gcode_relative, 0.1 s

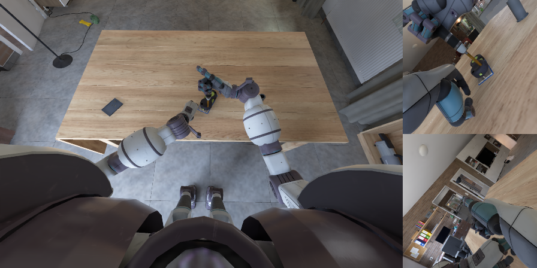R 508 48 1000, -57 82 3, 82 57 -1, 0, tips 85 117 98, 31 49 83, 7 47 77. L 509 96 798, 32 18 -93, -92 31 -25, 0, tips 24 -44 133, 27 -73 135, 9 -55 93. Base. Camera 108 3 1503, 36 2 -93, 6 -100 0

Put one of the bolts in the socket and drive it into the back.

T1 G91 G1 X0.5 Y-0.4 Z-1.4
